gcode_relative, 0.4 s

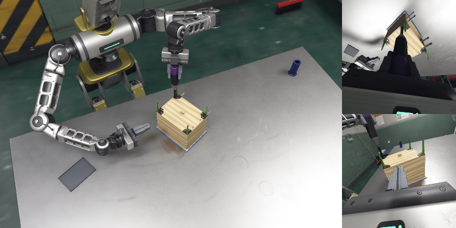R 456 -27 934, -1 100 -10, 100 1 0, 2. L 365 173 1067, 25 -19 -95, 62 78 1, 34. Base. Camera 1176 -326 2148, -49 29 -82, 52 85 -1

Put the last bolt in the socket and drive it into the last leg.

T1 G91 G1 X0.7 Y9.2 Z0.8 A0.7 B0.0 C0.1 S0.4
T2 G91 G1 X0.0 Y0.0 Z0.0 A0.0 B0.0 C0.0 S23.6
